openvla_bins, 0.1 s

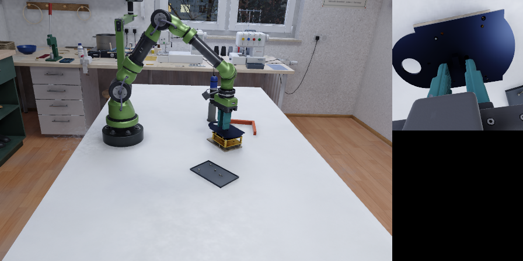R 112 -23 1253, -5 92 39, 53 36 -77, 24. Camera 571, 4 -91 -41

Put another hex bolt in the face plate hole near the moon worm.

127 124 120 127 122 128 64
